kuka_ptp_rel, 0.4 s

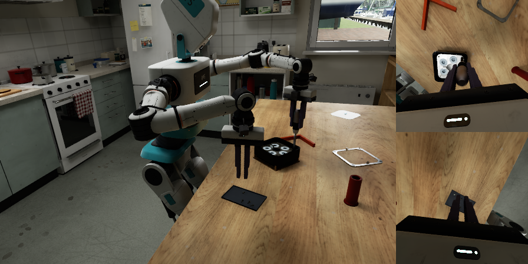R joints 78 73 -69 105 -91 100 116, 422 -391 160, 0 0 -100, -100 -10 0, 13. L joints 102 6 -101 54 105 -89 111, 570 44 188, 0 -1 -100, 90 -44 0, 29. Torso joints 319. Base. Camera 588 -1168 650, -35 85 -39, 93 36 -5

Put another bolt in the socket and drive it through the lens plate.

R: PTP_REL {A1 -0.42, A2 0.06, A3 -0.25, A4 0.08, A5 -0.27, A6 -0.60, A7 -0.01}
L: PTP_REL {A1 0.24, A2 0.00, A3 -1.26, A4 0.53, A5 0.62, A6 0.94, A7 20.20}
L: GRIP(0.3)
SET_torso({t1 4.1})
